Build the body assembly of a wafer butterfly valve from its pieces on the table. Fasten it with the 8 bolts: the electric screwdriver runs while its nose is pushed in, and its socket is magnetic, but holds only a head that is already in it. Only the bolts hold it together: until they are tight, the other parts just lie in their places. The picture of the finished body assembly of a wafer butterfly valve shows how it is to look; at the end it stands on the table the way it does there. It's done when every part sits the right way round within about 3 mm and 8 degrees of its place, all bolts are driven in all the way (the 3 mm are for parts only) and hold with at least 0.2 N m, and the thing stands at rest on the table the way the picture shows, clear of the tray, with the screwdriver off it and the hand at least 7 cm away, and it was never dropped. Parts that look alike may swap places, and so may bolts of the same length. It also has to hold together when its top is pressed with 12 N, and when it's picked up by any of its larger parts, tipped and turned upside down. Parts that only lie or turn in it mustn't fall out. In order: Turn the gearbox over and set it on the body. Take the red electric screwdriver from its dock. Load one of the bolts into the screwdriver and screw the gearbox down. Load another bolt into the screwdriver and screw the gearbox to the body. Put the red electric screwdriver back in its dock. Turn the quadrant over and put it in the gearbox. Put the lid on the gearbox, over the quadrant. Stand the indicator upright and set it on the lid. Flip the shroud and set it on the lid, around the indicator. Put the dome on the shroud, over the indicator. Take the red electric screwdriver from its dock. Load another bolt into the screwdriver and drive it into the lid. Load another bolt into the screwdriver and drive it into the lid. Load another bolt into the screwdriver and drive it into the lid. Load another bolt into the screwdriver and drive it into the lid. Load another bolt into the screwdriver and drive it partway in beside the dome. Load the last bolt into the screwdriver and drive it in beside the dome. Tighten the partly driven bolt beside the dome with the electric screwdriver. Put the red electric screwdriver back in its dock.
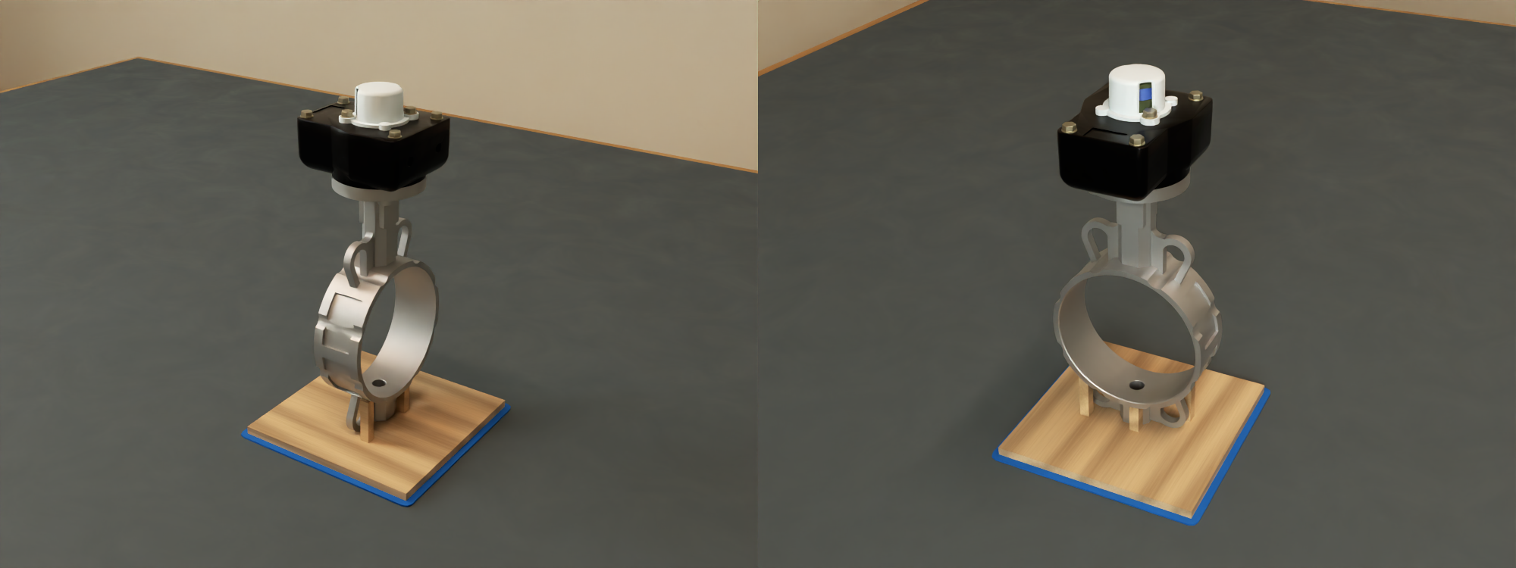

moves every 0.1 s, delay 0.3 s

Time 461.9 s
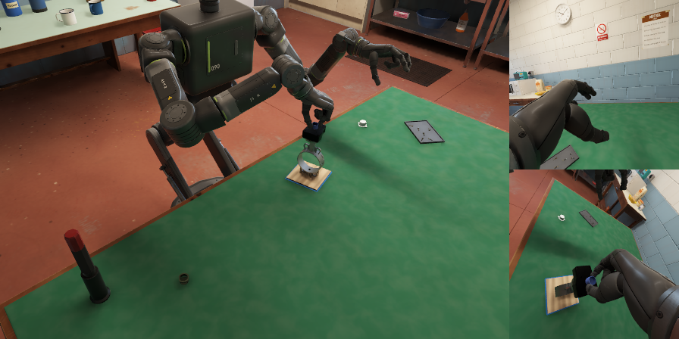C539 R547652492502600500594498533006t515532624i515563625m506543569r490541561l479540555e455630458 L612633536529560425425562521080t515501624i524406625m506406625r490460566l479461560e552682618

Ri500496499
hold
R499500501500500501500
R499502502
R499503502
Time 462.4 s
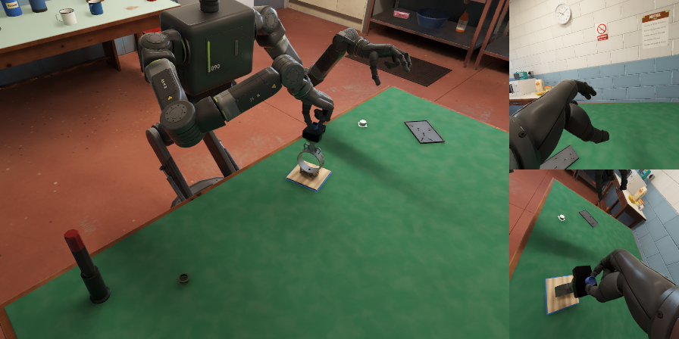C539 R547652492502600500594498533006t515532624i515563625m506543569r490541561l479540555e455630458 L612633536529560425425562521080t515501624i524406625m506406625r490460566l479461560e552682618

hold
Rt500503499i501496499
hold
hold
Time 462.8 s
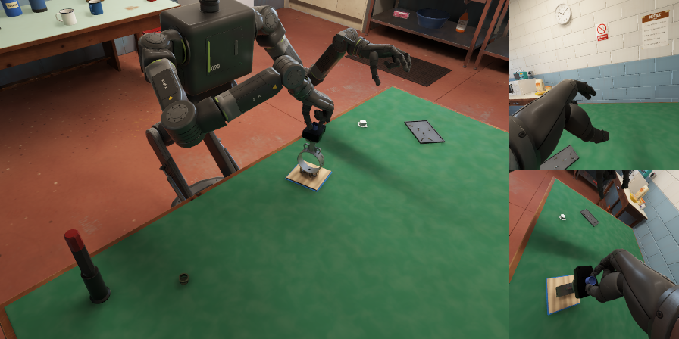C539 R547653493501600500594499533006t515532624i515563625m506543569r490541561l479540555e455631458 L612633536529560425425562521080t515501624i524406625m506406625r490460566l479461560e552682618

hold
hold
hold
hold
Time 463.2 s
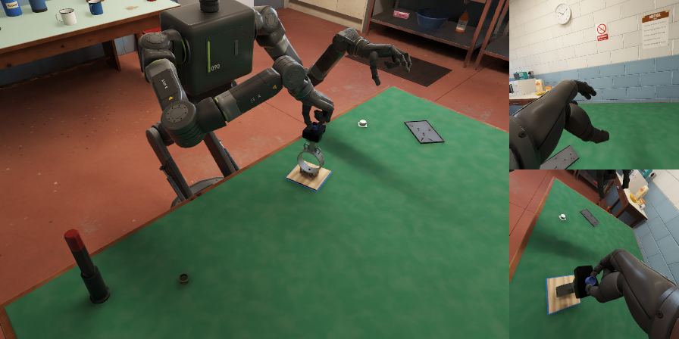C539 R547654493501600500594499533006t515532624i516563625m506543569r490541561l479540555e455631458 L612633536529560425425562521080t515501624i524406625m506406625r490460566l479461560e552682618

R499500500
hold
hold
R498500500
R498501500
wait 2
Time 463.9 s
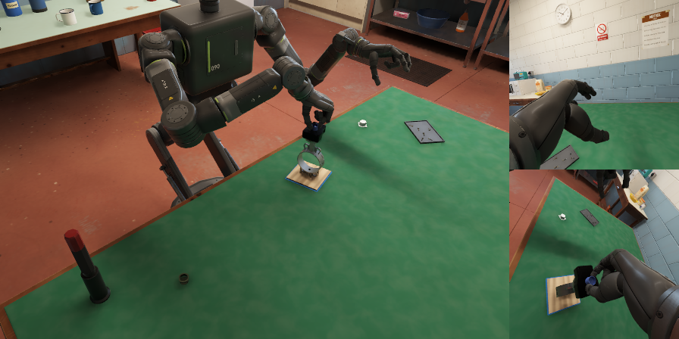C539 R547654493501600500594499533006t515532624i516563625m506543569r490541561l479540555e455631458 L612633536529560425425562521080t515501624i524406625m506406625r490460566l479461560e552682618

R499499500
hold
hold
hold
hold
hold
hold
Rt500504499
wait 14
Rt501503499
Rt500502500i500498500
Rt500499500i500501500
hold
Rt500501500i500499500
Rt500501500i500499500
Rt500499500i500501500
Rt500492500i500507500m500500501r500500501l500500501
Rt500491500i500508500m500500502r500500502l500500502
Rt500491500i499505500m500499503
